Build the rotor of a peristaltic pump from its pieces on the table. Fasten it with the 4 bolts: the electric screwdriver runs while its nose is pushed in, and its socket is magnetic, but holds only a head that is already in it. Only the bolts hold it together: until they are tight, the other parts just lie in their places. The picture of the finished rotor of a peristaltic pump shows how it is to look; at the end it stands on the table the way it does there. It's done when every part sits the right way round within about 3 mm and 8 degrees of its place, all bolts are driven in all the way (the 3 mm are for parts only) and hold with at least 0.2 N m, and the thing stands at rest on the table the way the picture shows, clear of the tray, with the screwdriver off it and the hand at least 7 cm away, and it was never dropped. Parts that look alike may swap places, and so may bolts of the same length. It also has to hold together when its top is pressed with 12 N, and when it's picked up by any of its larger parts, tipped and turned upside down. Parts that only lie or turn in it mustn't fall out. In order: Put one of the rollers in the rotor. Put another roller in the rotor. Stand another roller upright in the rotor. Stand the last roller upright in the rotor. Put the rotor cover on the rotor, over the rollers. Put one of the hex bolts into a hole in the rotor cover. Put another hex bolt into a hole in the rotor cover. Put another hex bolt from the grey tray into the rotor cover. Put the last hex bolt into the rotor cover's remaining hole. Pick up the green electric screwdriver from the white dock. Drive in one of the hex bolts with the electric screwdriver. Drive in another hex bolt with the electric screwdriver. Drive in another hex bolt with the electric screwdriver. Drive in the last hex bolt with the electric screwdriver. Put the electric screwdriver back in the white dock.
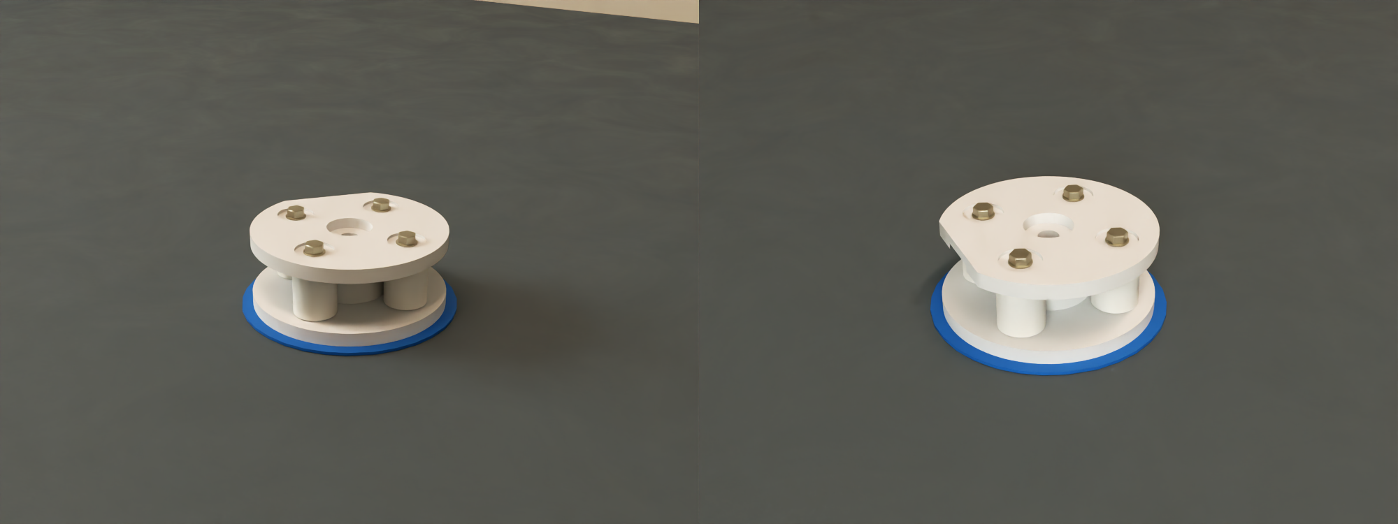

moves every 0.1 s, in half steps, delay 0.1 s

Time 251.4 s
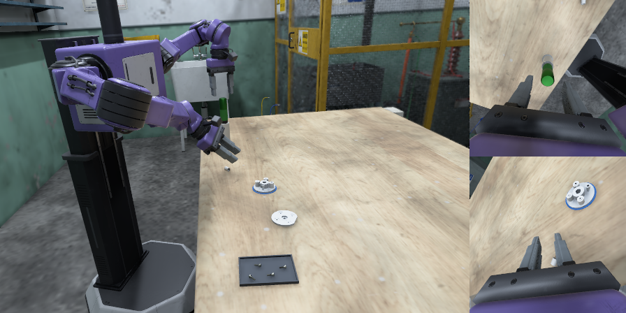C522 R495600494571570501462540417028e450539417 L486562559500600500408500461057e463507640

R465516534445572508505e595544694
R474516532435556508500e589474710
R480516528435540508500e573418711
R490518517443526505497e545408682
R493518507457518505500
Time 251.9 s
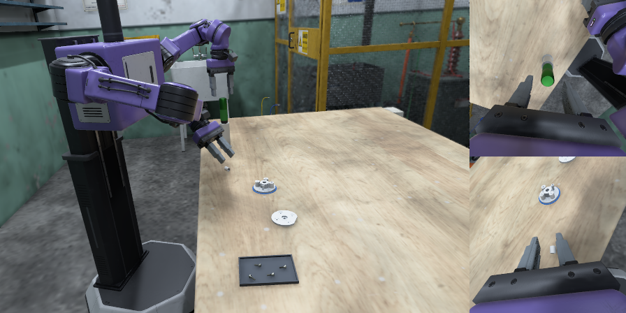C522 R489605501557563448427510432033e466536456 L486563559500600501408500461057e463507640

R496512501475510502500e504466577
hold
hold
hold
hold
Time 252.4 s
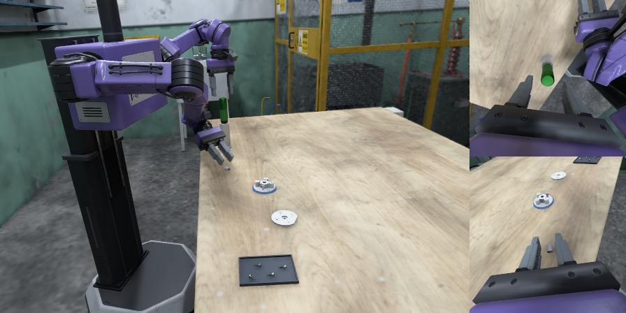C522 R488607501553555435423499436030e467532466 L486563559500600500408500461057e464507640

hold
hold
hold
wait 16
R500500500500500500494
R500506500
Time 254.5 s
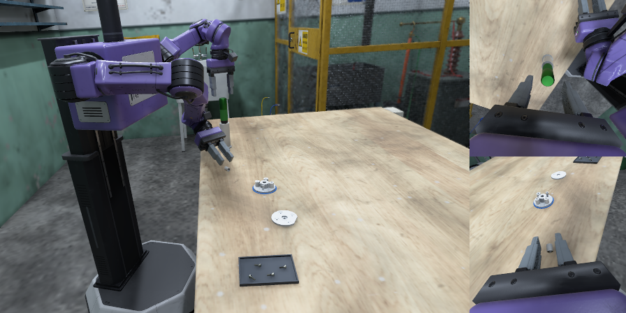C522 R488607501553555435423499436030e467532466 L486563559500600500408500461057e464507640

R500514500
R500522500
R501526502
R501524502
R500520500500500500503
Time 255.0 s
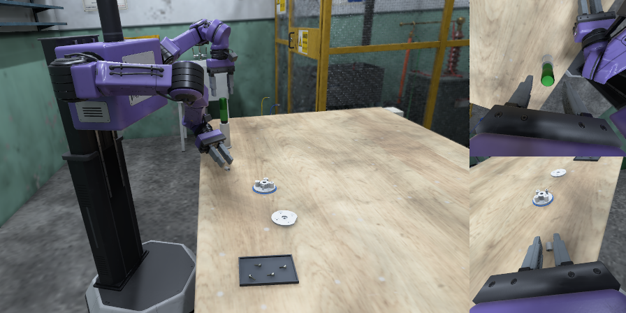C522 R488610501553555435423499436024e466535467 L486563559500600500408500461057e464507640

R501514497
R502510499500500500494
R500506500
hold
hold
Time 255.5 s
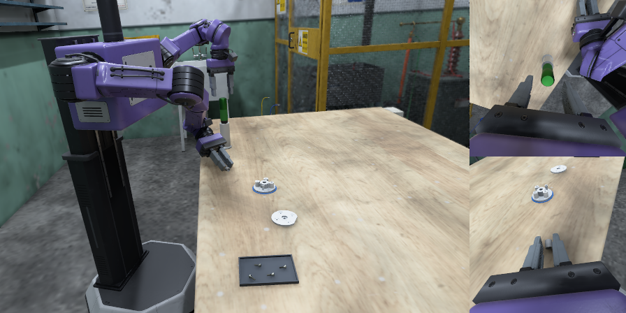C522 R488613501553555435423499436022e466536467 L486563559500600500408500461057e464507640

R500500500500500500486
hold
hold
hold
hold
R500500500500500500504
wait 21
R501492497503500501500
R503478493508504502500e503488472
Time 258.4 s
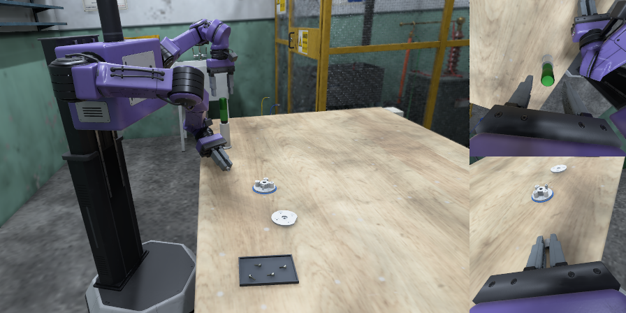C522 R488613501553555435423499436013e466536467 L486563559500600500408500461057e464507640

R512466482519512504500
R523462465536522507500
R535466448553534510500
R546470433567542513500e466514332
R554474423575546515500
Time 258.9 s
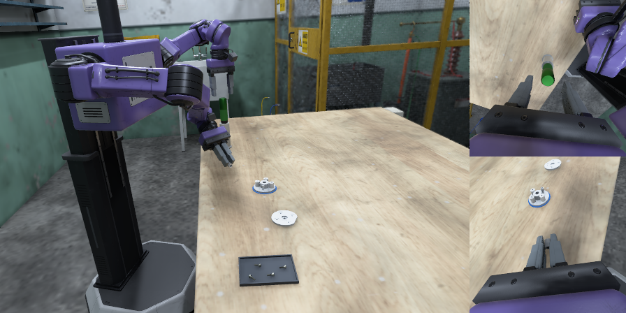C522 R492606496542570443415508447013e465534447 L486563560500600500408500461057e463507640

R558478415577548513500
R562482410577548513500e418534350
R564488409577548513500
R564494409577548513500
R563498411578548512500e416532415
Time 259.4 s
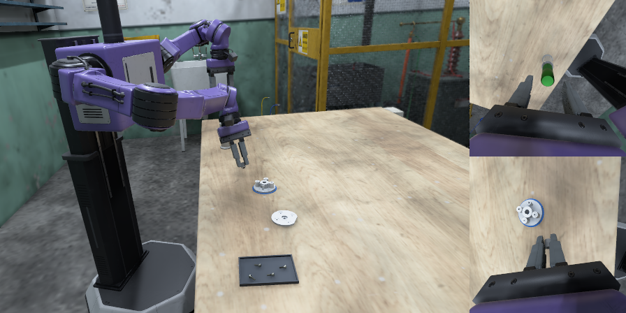C522 R503603481521594474403516482013e453540422 L486563559500600500408500461057e463507640

R556504419577546513500
R547510430571544512500
R534520446560538510500
R521526464546528507500
R513526479529518504500e476528490
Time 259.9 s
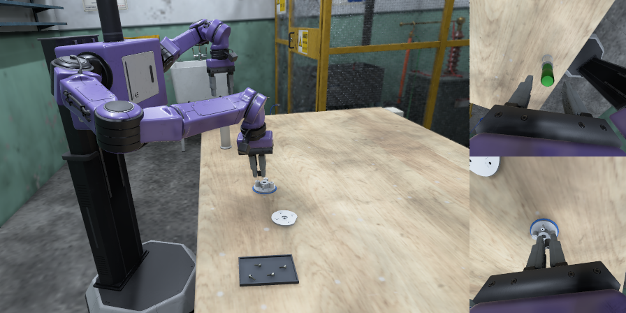C522 R514603465510597520402506520013e438545408 L486563559500600500408500461057e463507640

R505518489516510502500
hold
hold
hold
hold
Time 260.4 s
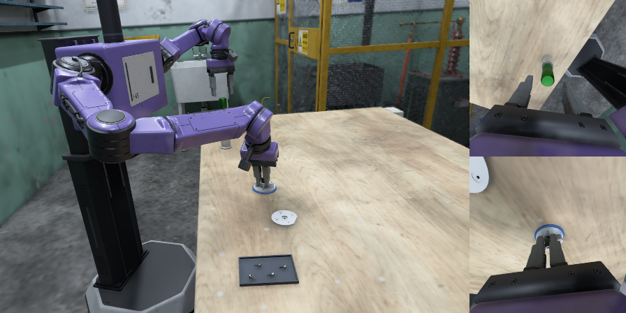C522 R515607462511594532404501529013e435549407 L486563559500600500408500461057e463507640

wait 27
R497502499501500502500
hold
R497504499
R497504499
R500506500
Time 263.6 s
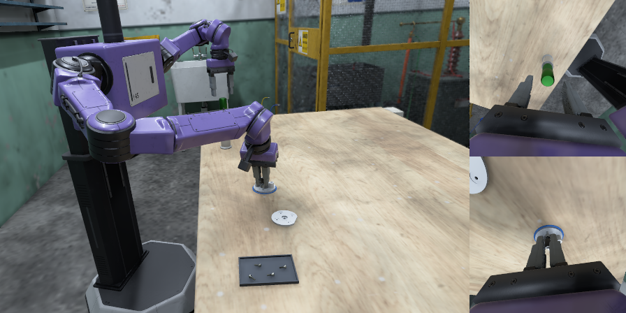C522 R515607462510594532404500529013e435549407 L486563559500600500408500461057e463507640

R500506500
R500506500
R499506498
R498504497
R497504495
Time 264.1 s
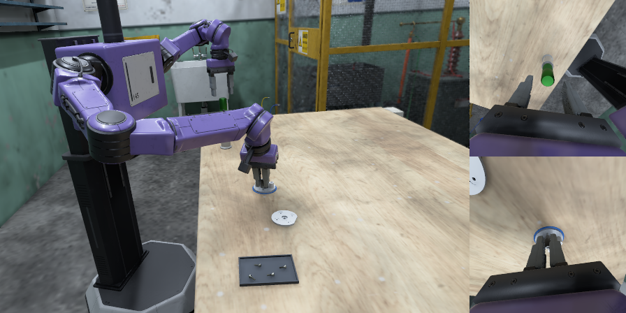C522 R515608462510594532404500529013e435549407 L486563559500600500408500461057e463507640

R496502493
R497502492
hold
R498502494504500499500
R498504494518500495500
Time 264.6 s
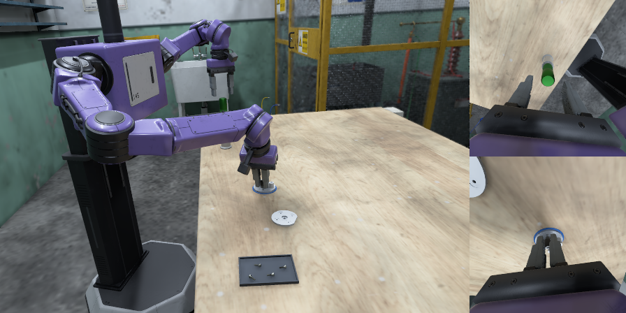C522 R515609461510594533404500529013e434549406 L486563560500600500408500461057e463507640

R498506494529500490500
R499508496534500489500
R501510497526500492500
R500512500515500494500
R500514500506500498500
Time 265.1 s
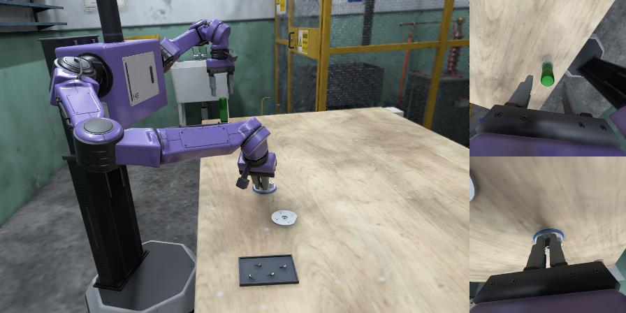C522 R515610461515585550404501529013e429553404 L486563559500600500408500461057e463507640

R500514500
R500512500
hold
R500504500
R500502500
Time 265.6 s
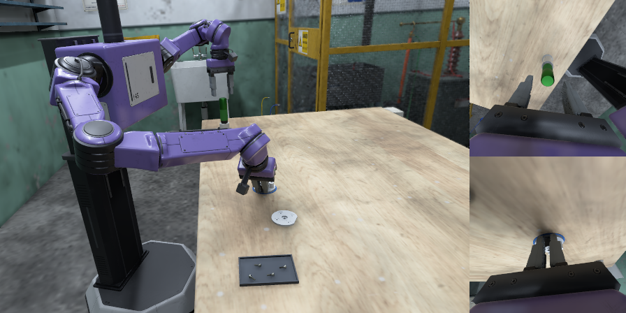C522 R515613461516585551404500529013e429553404 L486563559500600500408500461057e463507640

hold
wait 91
R500500500500500500514
R500500500500500500507
hold
hold
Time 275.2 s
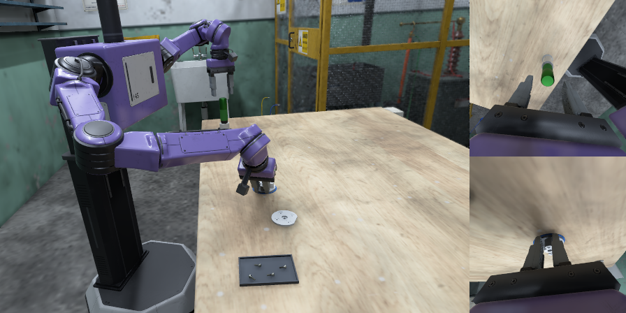C522 R515613461516585551404500529020e429554404 L486563559500600500408500461057e463507640

R500488500e497502499
R499470498
R504448488494494499500
R510434469486486500504
R519438439471474500524
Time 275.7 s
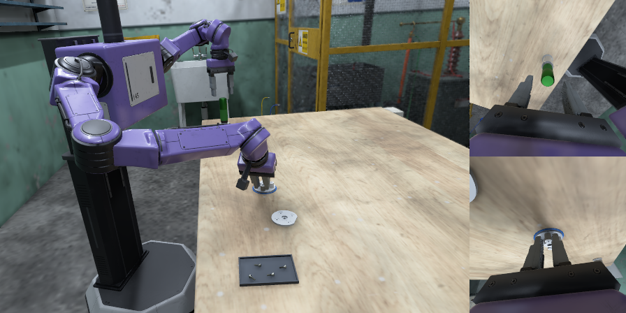C522 R515608460515585550404501528020e428553404 L486563559500600500408500461057e463507640

R529456408461462502500e544464516
R537478383452454501528
R541498371449452503500
R538514373448452501513
R531528385449454503500e542492534
